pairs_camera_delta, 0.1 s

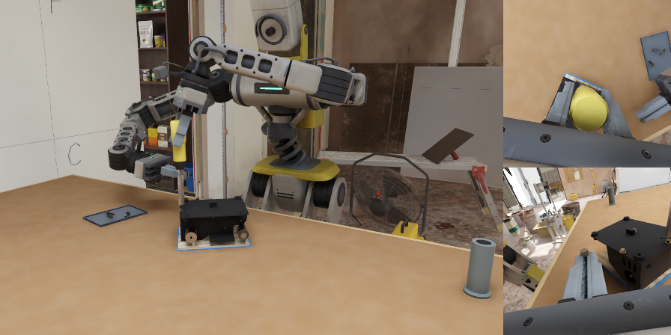R -185 20 1180, 93 23 -30, -35 21 -91, 4. L -173 -64 993, -32 94 11, -34 -22 91, 34. Base. Camera 418, 0 -97 -23

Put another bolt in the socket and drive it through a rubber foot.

R: position x=+0 y=-1 z=+0 grip=-3 | L: position x=+0 y=+5 z=+1 rotation rx=+0.0 ry=-0.1 rz=+0.4 grip=-10 | base forward=+0 left=+0 turn_left=+0.0
